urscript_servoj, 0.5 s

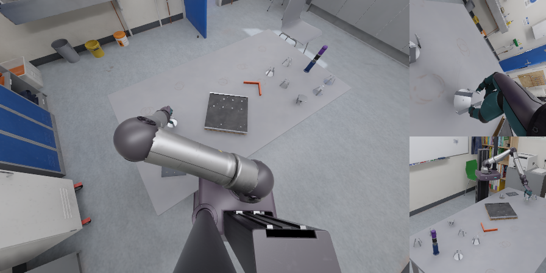R joints -79 62 -36 95 -29 3 57, 464 386 95, 16 -26 -95, 84 54 0, 23, tips 15 20 124, 15 72 125, 6 44 67, -9 40 58, -21 40 53. Torso joints 745. Base. Camera 1 158 847, 41 0 -91, 1 -100 0
servoj([-1.3715, 1.0863, -0.6259, 1.6636, -0.5052, 0.0527, 0.9959])
rq_move(194)
set_thumb([0.015, 0.020, 0.124])
set_index([0.015, 0.072, 0.125])
set_middle([0.006, 0.044, 0.067])
set_ring([-0.009, 0.040, 0.058])
set_little([-0.021, 0.040, 0.053])
set_torso([0.745])
set_base([0.000, 0.000, 0.0000])

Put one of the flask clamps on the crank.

servoj([-1.1691, 1.0406, -0.6132, 1.6121, -0.4072, 0.4086, 1.1755])
rq_move(232)
set_thumb([0.016, 0.032, 0.122])
set_index([0.017, 0.061, 0.123])
set_middle([0.006, 0.045, 0.063])
set_ring([-0.010, 0.042, 0.056])
set_little([-0.021, 0.041, 0.051])
set_torso([0.746])
